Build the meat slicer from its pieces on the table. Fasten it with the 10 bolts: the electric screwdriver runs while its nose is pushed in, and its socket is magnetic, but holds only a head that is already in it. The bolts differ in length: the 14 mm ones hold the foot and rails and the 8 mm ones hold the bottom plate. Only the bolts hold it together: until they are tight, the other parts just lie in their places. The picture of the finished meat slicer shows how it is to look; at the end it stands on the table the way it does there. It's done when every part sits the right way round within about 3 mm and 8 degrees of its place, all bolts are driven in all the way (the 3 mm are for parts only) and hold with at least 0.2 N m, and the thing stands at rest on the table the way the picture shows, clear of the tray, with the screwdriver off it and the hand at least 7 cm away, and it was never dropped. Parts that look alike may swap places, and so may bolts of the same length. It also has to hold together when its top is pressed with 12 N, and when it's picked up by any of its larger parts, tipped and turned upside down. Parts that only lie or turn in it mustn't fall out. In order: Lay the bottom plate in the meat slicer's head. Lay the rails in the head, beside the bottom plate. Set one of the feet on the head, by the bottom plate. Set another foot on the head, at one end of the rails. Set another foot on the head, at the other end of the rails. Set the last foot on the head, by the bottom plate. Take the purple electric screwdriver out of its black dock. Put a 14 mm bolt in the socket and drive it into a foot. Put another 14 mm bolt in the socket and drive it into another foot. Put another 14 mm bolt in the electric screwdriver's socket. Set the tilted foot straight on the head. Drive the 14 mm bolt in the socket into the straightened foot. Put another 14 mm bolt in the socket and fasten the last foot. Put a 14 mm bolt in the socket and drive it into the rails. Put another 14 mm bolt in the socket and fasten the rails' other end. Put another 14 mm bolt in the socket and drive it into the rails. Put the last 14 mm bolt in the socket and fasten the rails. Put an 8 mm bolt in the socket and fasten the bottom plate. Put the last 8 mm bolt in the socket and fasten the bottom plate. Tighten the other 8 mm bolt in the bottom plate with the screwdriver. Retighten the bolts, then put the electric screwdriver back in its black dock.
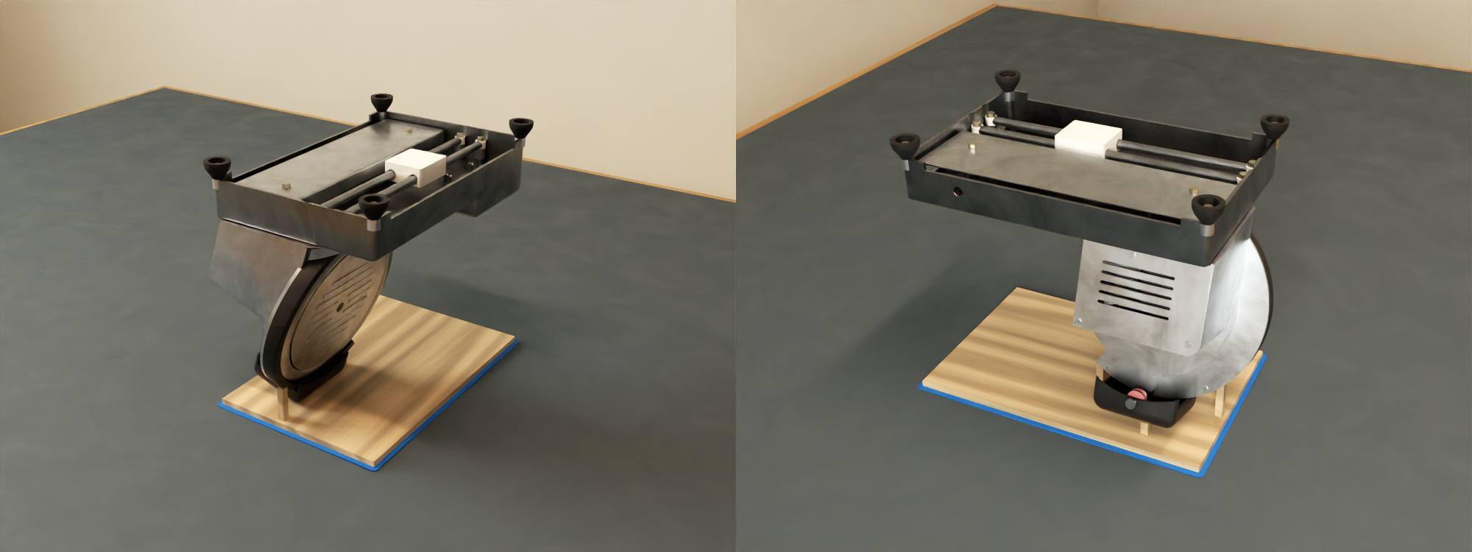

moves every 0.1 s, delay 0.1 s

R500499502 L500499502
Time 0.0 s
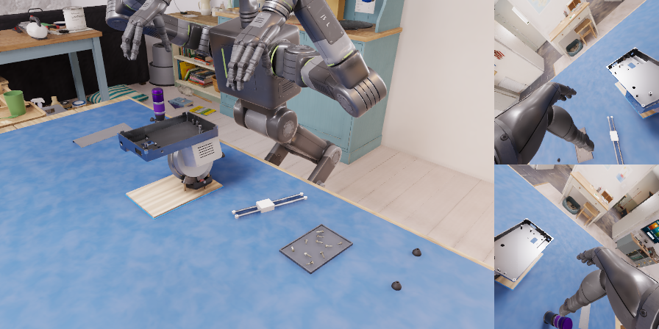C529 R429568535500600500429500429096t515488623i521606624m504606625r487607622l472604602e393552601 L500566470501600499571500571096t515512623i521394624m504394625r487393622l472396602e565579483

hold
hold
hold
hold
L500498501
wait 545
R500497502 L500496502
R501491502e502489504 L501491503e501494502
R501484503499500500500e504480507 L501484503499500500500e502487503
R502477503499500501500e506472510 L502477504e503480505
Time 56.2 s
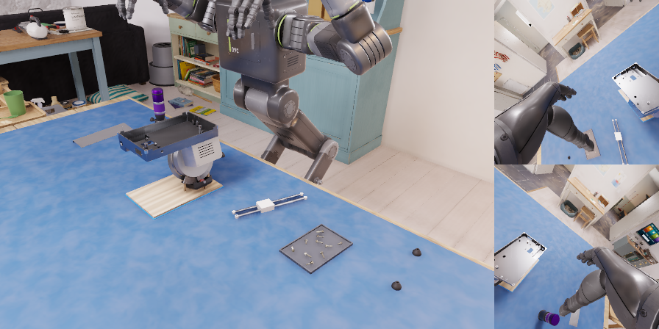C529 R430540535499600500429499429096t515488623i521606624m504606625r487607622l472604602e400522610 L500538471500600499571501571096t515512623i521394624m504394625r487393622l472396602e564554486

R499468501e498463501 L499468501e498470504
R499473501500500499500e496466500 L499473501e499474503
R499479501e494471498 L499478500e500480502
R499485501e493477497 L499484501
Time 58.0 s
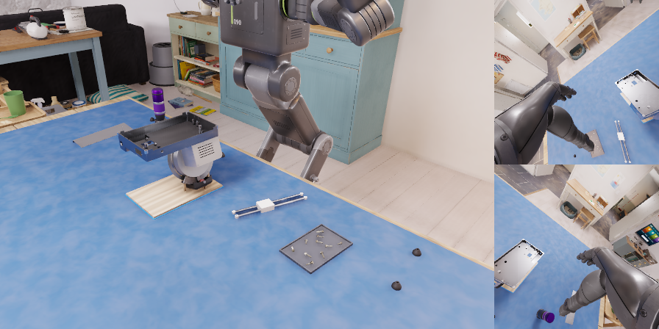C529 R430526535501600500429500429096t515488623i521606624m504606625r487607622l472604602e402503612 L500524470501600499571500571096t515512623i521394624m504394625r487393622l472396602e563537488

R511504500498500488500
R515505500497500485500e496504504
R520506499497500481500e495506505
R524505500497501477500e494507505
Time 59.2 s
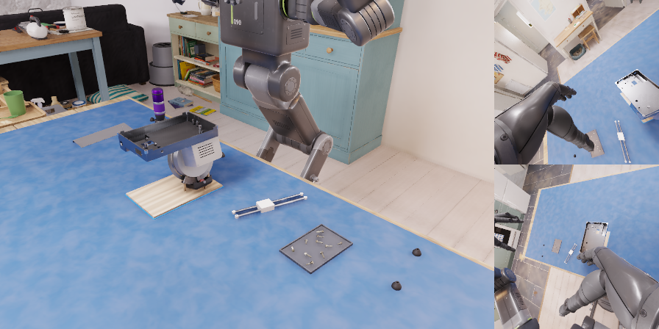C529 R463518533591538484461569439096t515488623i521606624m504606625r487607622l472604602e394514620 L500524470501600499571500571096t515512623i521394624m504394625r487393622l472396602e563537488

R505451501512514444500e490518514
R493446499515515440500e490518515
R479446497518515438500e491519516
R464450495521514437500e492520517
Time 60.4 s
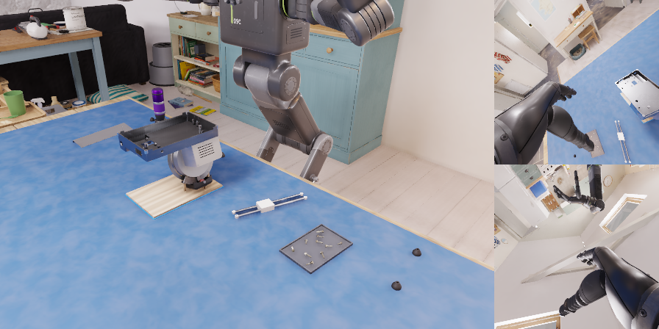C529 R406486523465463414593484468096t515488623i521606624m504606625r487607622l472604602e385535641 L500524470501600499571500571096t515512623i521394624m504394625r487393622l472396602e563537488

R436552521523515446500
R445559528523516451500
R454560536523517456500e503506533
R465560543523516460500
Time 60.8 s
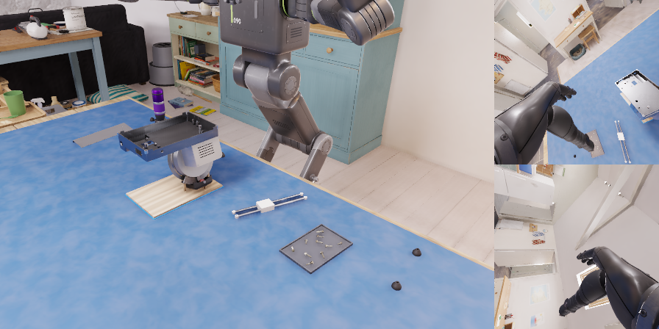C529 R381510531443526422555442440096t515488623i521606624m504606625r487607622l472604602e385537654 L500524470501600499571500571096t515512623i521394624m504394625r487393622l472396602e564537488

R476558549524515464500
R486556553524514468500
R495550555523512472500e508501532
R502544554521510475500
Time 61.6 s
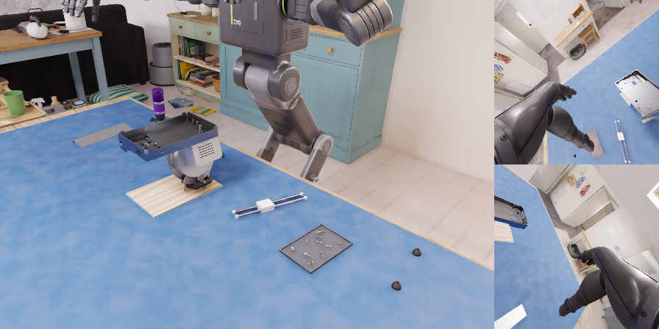C529 R376551573477594476490474404096t515488623i521606624m504606625r487607622l472604602e391538679 L500524470501600499571500571096t515512623i521394624m504394625r487393622l472396602e563538488

R516517535513503486500
R514512530511502488500
R512509524509501490500
R510506518507500493500
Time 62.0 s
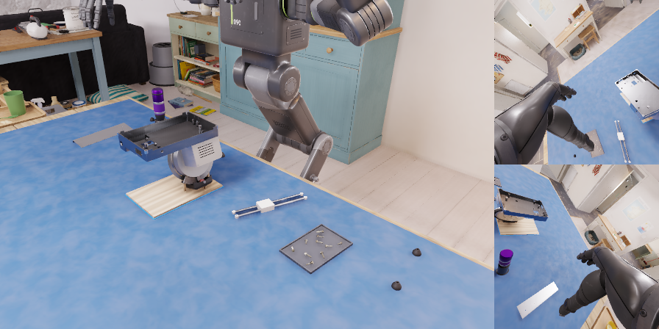C529 R382558587494600493483492402096t515488623i521606624m504606625r487607622l472604602e395538686 L500524470501600499571500571096t515512623i521394624m504394625r487393622l472396602e563538488

R507503511504500496500
R503501506502500498500
hold
hold
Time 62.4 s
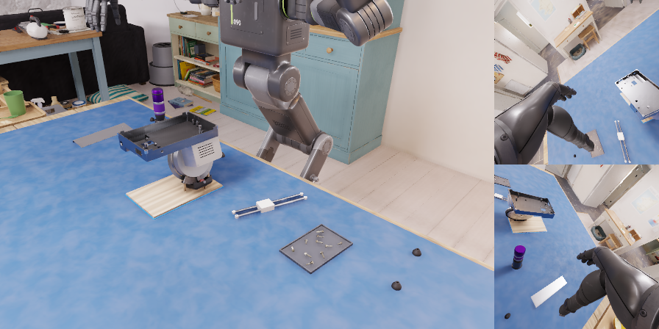C529 R385559592500600498483498401096t515488623i521606624m504606625r487607622l472604602e396538689 L500524470501600499571500571096t515512623i521394624m504394625r487393622l472396602e563538488

hold
R501499500
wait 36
B500499500
B500495500
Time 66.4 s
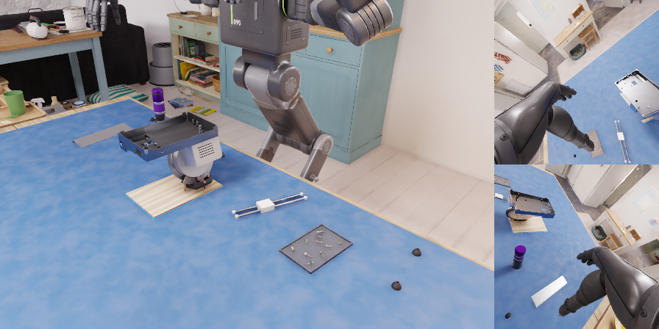C529 R385559592500600499483499401096t515488623i521606624m504606625r487607622l472604602e396538689 L500524470501600499571500571096t515512623i521394624m504394625r487393622l472396602e563538488

B500486500
B499476500
B499467500
B499459500
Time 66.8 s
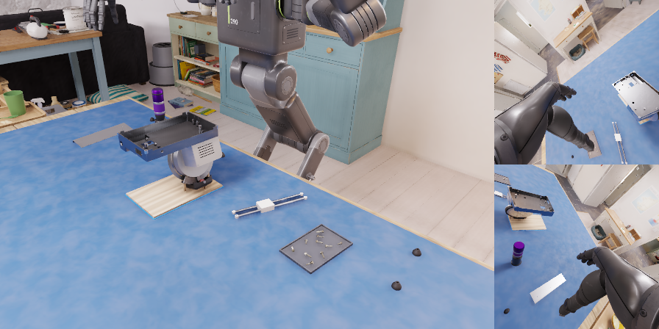C529 R381559596499600499483499401096t515488623i521606624m504606625r487607622l472604602e392538693 L495524475500600499571500571096t515512623i521394624m504394625r487393622l472396602e559538492

B499451500
B499446500
B499442499
B499439499
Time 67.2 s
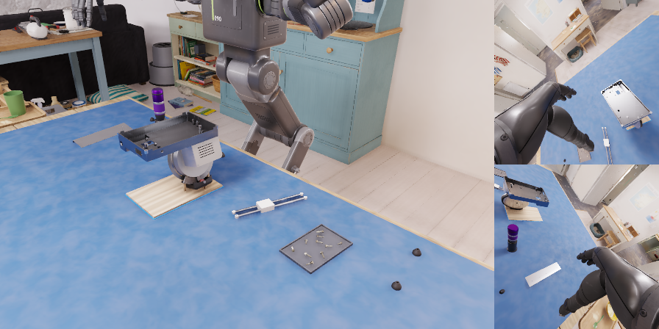C529 R365559613500600499483499401096t515488623i521606624m504606625r487607622l472604602e378538707 L480524491501600499571500571096t515512623i521394624m504394625r487393622l472396602e545538506

B498437500
B498438500
B499439500
B499442500
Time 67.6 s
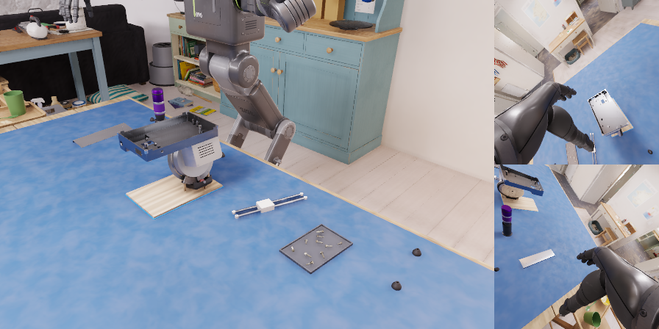C529 R346559633500600499483499401096t515488623i521606624m504606625r487607622l472604602e360538727 L461523511501600499571500571096t515512623i521394624m504394625r487393622l472396602e527538526

B499446500
B499453499
B499460500
B499468500
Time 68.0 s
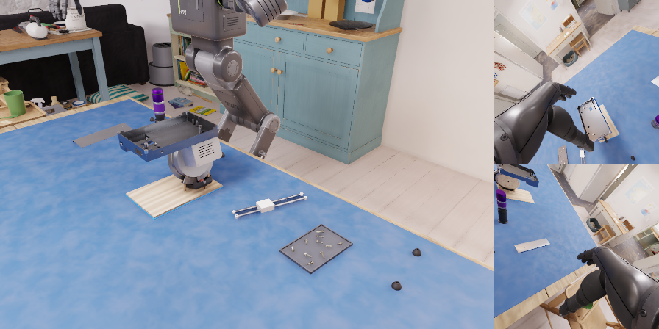C529 R330560649500600498483498402096t515488623i521606624m504606625r487607622l472604602e344538744 L444523528501600499571500571096t515512623i521394624m504394625r487393622l472396602e510538543

B499476500
B500485500
hold
hold
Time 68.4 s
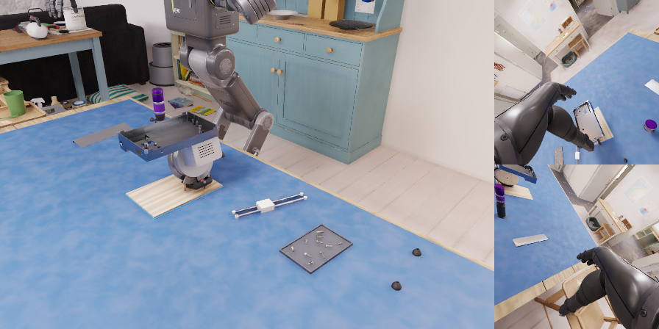C529 R324559656500600498483498401096t515488623i521606624m504606625r487607622l472604602e336538752 L439523534501600499571500571096t515512623i521394624m504394625r487393622l472396602e503538551

hold
hold
hold
hold
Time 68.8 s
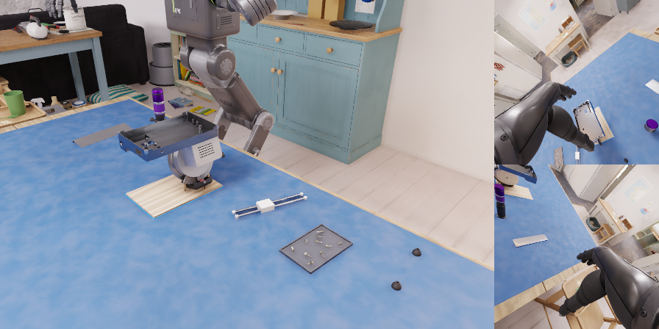C529 R325559655500600499483499401096t515488623i521606624m504606625r487607622l472604602e336538752 L440524533501600499571500571096t515512623i521394624m504394625r487393622l472396602e503538551

hold
hold
hold
hold
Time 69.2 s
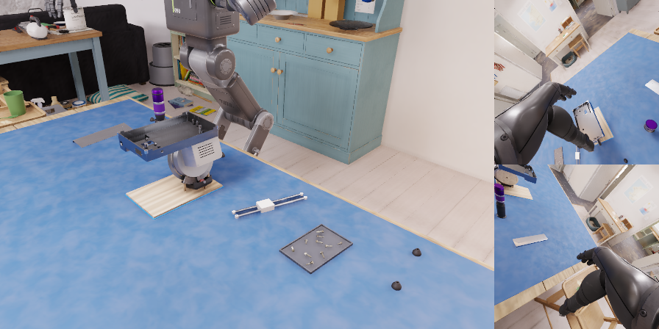C529 R324559655500600499483499401096t515488623i521606624m504606625r487607622l472604602e336538752 L439523534501600499571500571096t515512623i521394624m504394625r487393622l472396602e502538551

hold
hold
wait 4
Lr500503501
Li501500500m501500500r500525500l501510505
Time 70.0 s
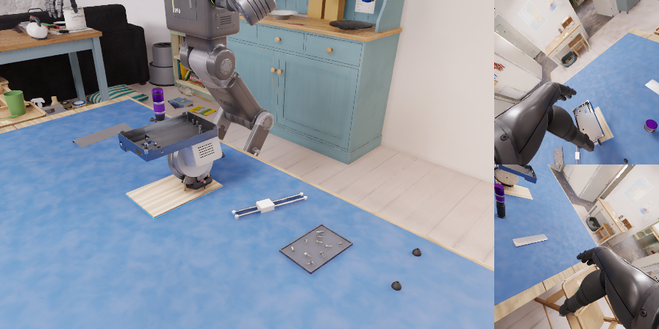C529 R325559655500600499483499401096t515488623i521606624m504606625r487607622l472604602e336538752 L439524534501600499571500571096t515512623i521394624m504394625r487393622l472396602e502538551

Li502500500m502500500r501555484l504540505
Li502500500r502559458l507562483
Lr502538446l506552457
Lr502512462l503524456
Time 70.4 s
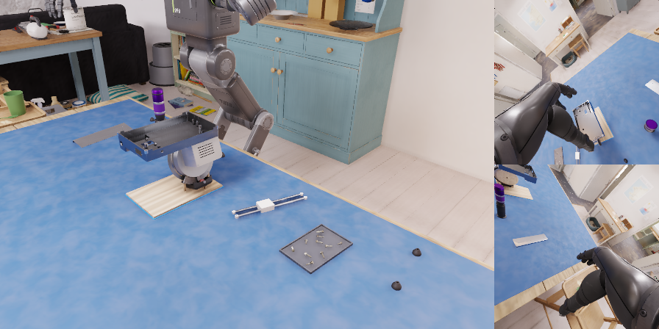C529 R325559655500600499483499401096t515488623i521606624m504606625r487607622l472604602e336538752 L439524534501600499571500571096t515512623i523395624m506394625r489455593l477450598e503538551

Ll500502473
Ll500500493
Lr500500499l501500498
Ll501500498
Ll500500498
Ll500500499
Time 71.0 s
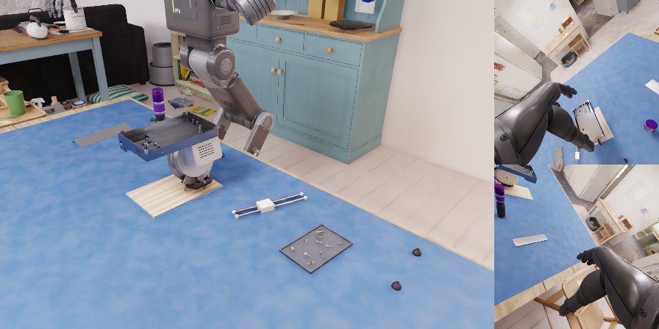C529 R325559655500600499483499401096t515488623i521606624m504606625r487607622l472604602e336538752 L439524534501600499571500571096t515512623i523394624m506394625r490460567l479461560e503538551

hold
Ll500499500
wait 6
Lt500498500i501505501m500502500
L498503502500500502500t500493501i501510501m500507500e507501502
Re500500500 L494507505500501505500t500489501i500514501m500512500e516503504
L489515509500502511500t500486501i500512500m500512500e528507507
Re499505499 L484525513500502515500t500488500i500511500m500512500
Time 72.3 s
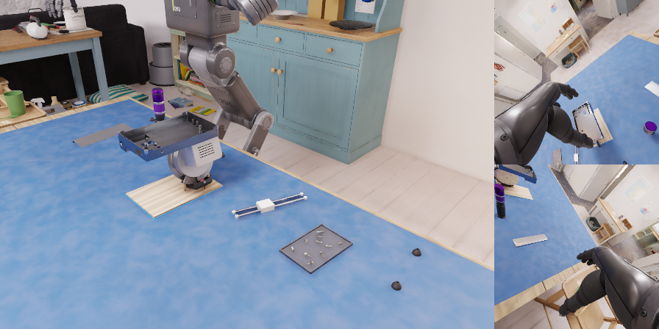C529 R324559655500600498483498402096t515488623i521606624m504606625r487607622l472604602e336537752 L438524534498600499571503570087t515506624i524405626m506401625r490460567l479461560e505538552

L478530518501502519500t500489500i500511500m500512500
L473534521503502521500t500488500i500512500m500512500
L469539523505502519500t500487500i500512500m500512500
L467538523507502517500t500489500i500512500m500512500
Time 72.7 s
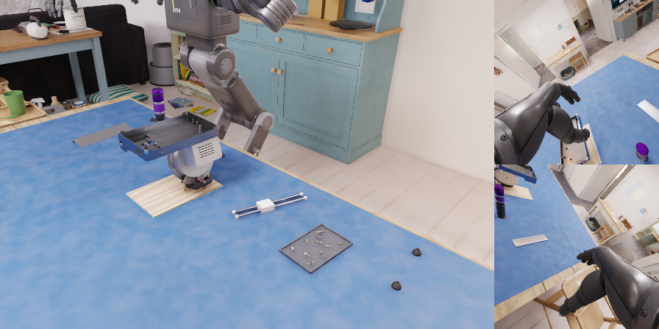C529 R325559655500600499483498401096t515488623i521606624m504606625r487607622l472604602e336538752 L429536541475597500571518568057t515490624i524420626m506416625r490460567l479461560e519544556

L466537523510501512500t500490500i500513500m500512500
L465538523512499508500t500491500i500513500m501512500
L464538523513498504500t500490500i500512500m501512500
L464536523514497500500t500489500i500506500m500511500
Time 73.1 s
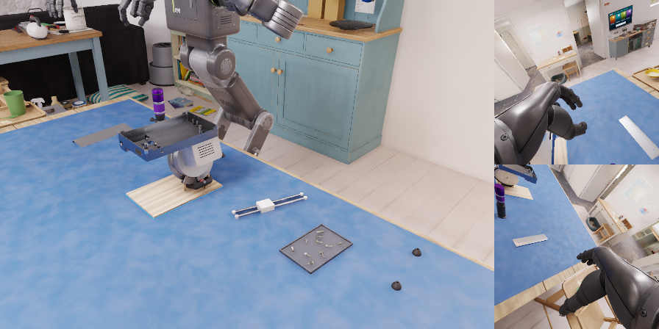C529 R325559655500600499483499401096t515488623i521606624m504606625r487607622l472604602e336538752 L415551550459590512568522570029t515477625i524435626m506431625r490460567l479461560e522550558

L464536524515497496500t500489500i500504500m500506500
L464535524516496493500t500496500m500504500
L464536524516496490500
L464535524515495487500t500498500
